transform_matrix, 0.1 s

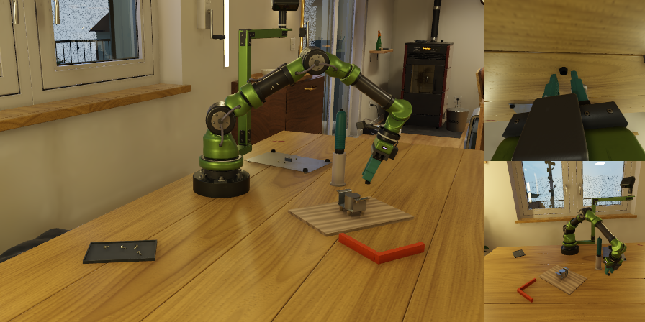R 377 259 788, -36 -10 -93, 26 -97 0, 26. Camera 716 -1305 1244, -43 87 -26, 90 45 1
matrix: 0.896 0.256 -0.362 0.377 0.237 -0.967 -0.095 0.259 -0.374 0.000 -0.927 0.788; gripper: 0.026

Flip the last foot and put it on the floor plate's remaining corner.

matrix: 0.896 0.255 -0.362 0.378 0.237 -0.967 -0.095 0.259 -0.375 0.000 -0.927 0.781
